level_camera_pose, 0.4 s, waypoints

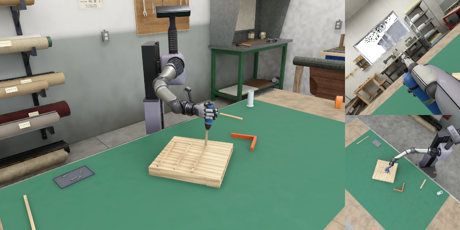R 186 416 1114, 100 -4 6, 6 5 -100, 0, tips 57 79 67, 19 51 80, 4 45 78, -10 48 77. Base. Camera 654, -2 37 93, 100 4 0
R546604528600496506506505400000t500500500i500500500m500500500r500500500 B500500500

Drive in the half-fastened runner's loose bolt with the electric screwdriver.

R545604530600494506506503400000t497501500i500498497m500499497r500500498
